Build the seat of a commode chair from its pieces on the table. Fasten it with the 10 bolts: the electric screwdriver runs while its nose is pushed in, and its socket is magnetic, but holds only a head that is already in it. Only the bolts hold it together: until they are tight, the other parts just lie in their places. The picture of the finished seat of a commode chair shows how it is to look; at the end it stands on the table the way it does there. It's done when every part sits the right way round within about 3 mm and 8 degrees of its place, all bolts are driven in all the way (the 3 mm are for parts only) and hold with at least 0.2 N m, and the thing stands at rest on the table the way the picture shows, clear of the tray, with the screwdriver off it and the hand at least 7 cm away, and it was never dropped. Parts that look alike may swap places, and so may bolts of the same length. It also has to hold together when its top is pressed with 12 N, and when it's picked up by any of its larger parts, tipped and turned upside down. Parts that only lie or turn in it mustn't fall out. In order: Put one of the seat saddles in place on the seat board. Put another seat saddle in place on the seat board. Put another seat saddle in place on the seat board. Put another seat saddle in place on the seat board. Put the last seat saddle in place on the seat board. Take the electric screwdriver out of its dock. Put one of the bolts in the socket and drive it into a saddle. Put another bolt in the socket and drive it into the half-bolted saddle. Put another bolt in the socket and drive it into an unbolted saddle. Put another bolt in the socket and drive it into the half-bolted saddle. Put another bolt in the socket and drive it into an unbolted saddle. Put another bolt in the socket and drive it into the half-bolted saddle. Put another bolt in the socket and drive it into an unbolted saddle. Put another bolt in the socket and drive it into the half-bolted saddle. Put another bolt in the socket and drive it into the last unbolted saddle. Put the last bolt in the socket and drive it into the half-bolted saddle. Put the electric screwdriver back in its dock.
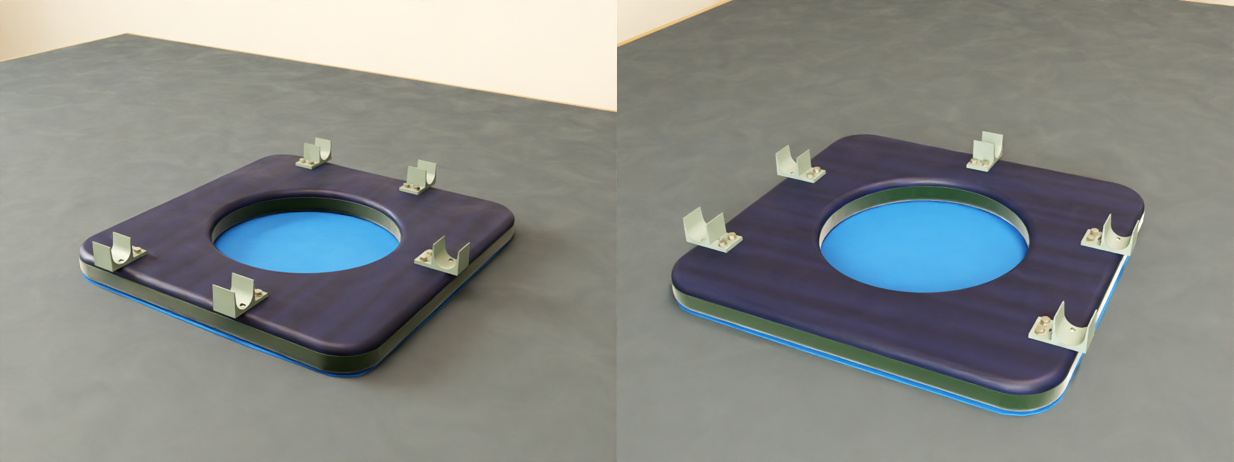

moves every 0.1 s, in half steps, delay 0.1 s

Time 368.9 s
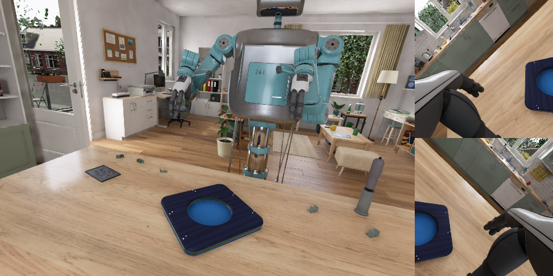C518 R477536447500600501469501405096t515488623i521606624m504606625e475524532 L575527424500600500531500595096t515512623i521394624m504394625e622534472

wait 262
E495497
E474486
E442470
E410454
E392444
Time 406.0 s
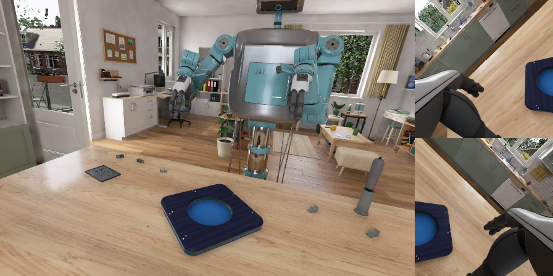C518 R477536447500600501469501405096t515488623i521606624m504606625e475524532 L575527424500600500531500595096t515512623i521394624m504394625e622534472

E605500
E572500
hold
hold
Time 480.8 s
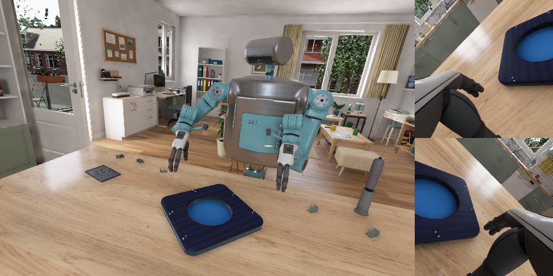C518 R477592447500600501469501405096t515488623i521606624m504606625e468579531 L575590422503600507531492595096t515512623i521394624m504394625e613593476

Ri496500500m500456485
Ri495500500m501446462
Rm502460457
Ri498500500m502483470
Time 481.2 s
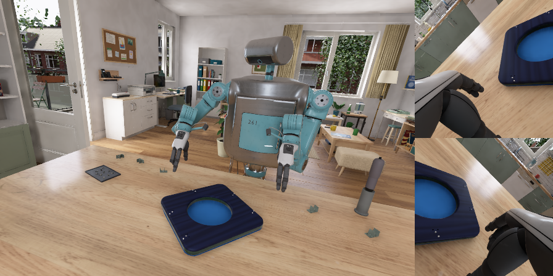C518 R477592447500600501469501405073t515488623i516605624m505548591e468579531 L575590422503600507531492595096t515512623i521394624m504394625e613593476

hold
Rm500499494
Rm500500495
hold
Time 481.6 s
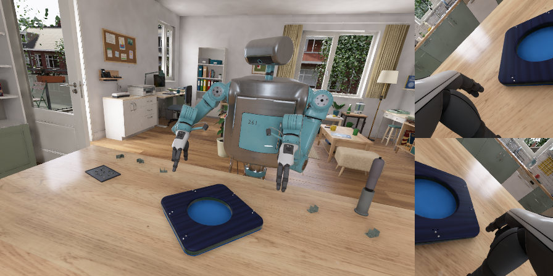C518 R477592447500600501469501405072t515488623i516605624m506543576e468579531 L575590422503600507531492595096t515512623i521394624m504394625e613593476

hold
hold
R495502504499504502500t500506501i500495501
R487502513501512506500t500511501i500489501
R471506527504524509500t500512501i500488501
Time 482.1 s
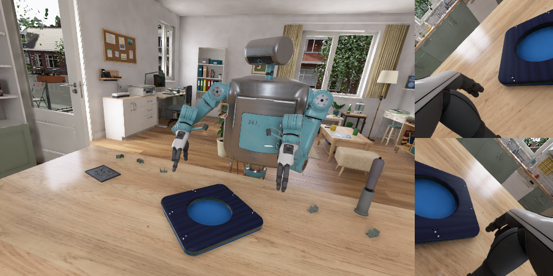C518 R476592447500600501467501406066t515491624i516602625m506544574e469579532 L575590422503600507531492595096t515512623i521394624m504394625e613593476

R456510541508538514500t500513500i500487500
R443512554512552519500t500512500i500487500
R431512561515560521500t500513500i500487500
R433510557514558518500t500513500i500487500
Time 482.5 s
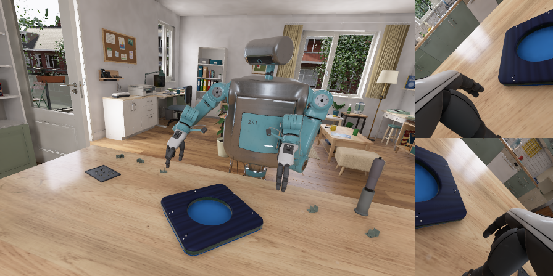C518 R466594457490599509440501420041t515507624i516584625m506544574e469578536 L575590422502600507531492595096t515512623i521394624m504394625e613593476

R443510549515550514500t500511500i500493500
R453510541516544512500t500508500i500495500e475480494
R457510534515540510500t500502500i500497500e418416498
R454510535514538509500t500502500e388368498
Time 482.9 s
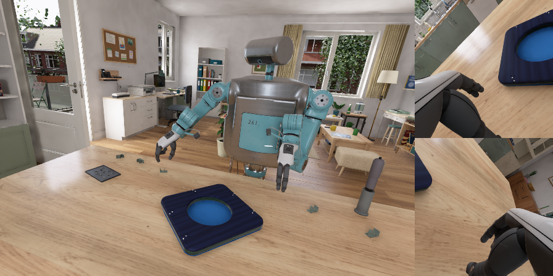C518 R453596468486596525414501449023t515520624i516574625m506544574e462571536 L575590422502600507531492595096t515512623i521394624m504394625e613593476

R452508538515536507500t500505499i500493499m500500499e408370492
R454508540516536505500t501514497i501485497m500500497e441396484
R445510546518546504500t500499500i500501500m500500499e458408481
R432516559521558504500t499496501i499506501m500500502e468416480
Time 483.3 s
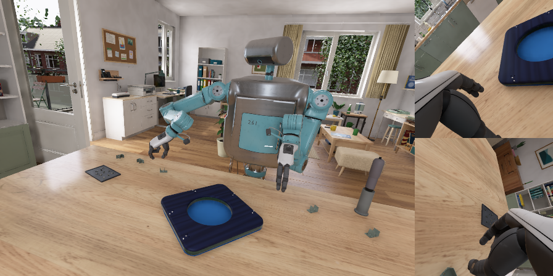C518 R445598476489592538404501471010t516528623i516564624m506543572e447548533 L575590422502600507531493595096t515512623i521394624m504394625e613593476

R420518568525564502500m500500502e477434481
R418518571526564500500e486456482
R417514568525564497500t500499500e493474481
R418512567526564493500e497486475
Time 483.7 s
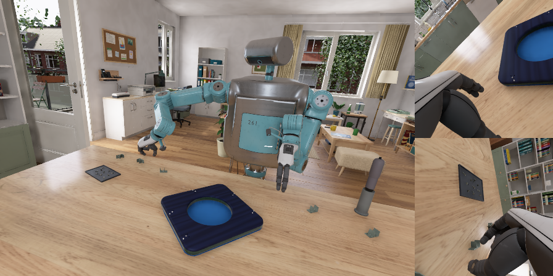C518 R429601491510583554401501517021t515522624i515572625m506543574e443537529 L575590422503600507531492595096t515512623i521394624m504394625e613594476

R425518564524558492500
R433526555520550491500
R452534543513536494500
R471538527509522496500
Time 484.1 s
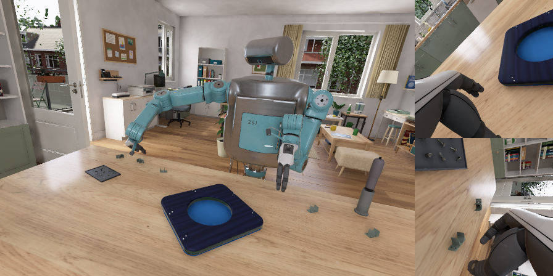C518 R415605504539573557417501556021t515522624i515572625m506543574e444540523 L575590422503600507531492595096t515512623i521394624m504394625e613593476

R489534514506510499500
R498526503
R500516500
hold
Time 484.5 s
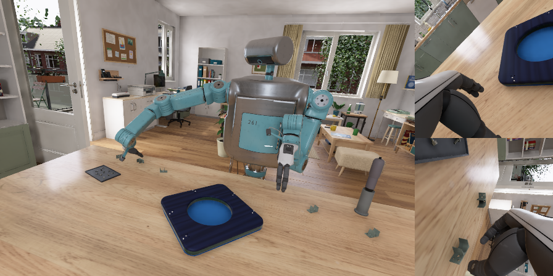C518 R413611506544570556421500562021t515522624i515572625m506543574e445544520 L575590422503600507531492595096t515512623i521394624m504394625e613593476

hold
hold
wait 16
R500502500
R500508500
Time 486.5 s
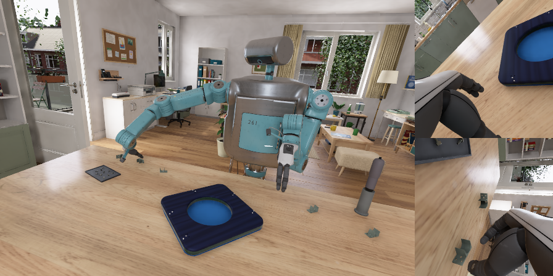C518 R413611506543571556421500561021t515522624i515572625m506543574e446544520 L575590422503600507531492595096t515512623i521394624m504394625e613593476

R499516502501500498500
R499524502
R499526502501498498500
R499526502501498498500
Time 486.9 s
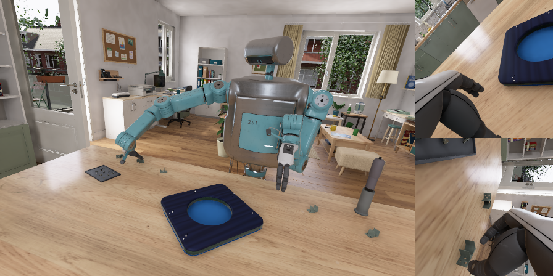C518 R413615507544570556421500561021t515522624i515572625m506543574e447546517 L575590422503600507531492595096t515512623i521394624m504394625e613593476

R499522502
R501514503
R502508501
hold
